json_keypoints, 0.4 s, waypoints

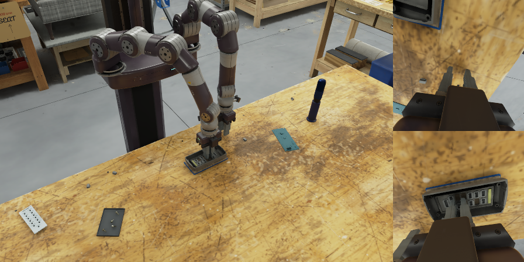R 475 38 788, -1 0 -100, 0 -100 0, 13. L 380 188 784, 0 0 -100, -100 -7 0, 29. Base. Camera 1296 -536 1767, -65 41 -65, 53 84 0
{"right": {"points": [475.5, 38.8, 908.1, 474.8, 54.9, 788.0, 474.7, 22.1, 788.1]}, "left": {"points": [379.9, 188.0, 904.1, 356.2, 186.1, 784.0, 404.6, 189.6, 784.2]}, "base": [0.0, 0.0, 0.000]}

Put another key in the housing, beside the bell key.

{"right": {"points": [475.7, 38.7, 907.2, 474.8, 62.0, 787.0, 474.7, 14.2, 787.3]}, "left": {"points": [380.1, 187.9, 904.1, 356.3, 185.9, 784.1, 404.7, 189.5, 784.2]}}
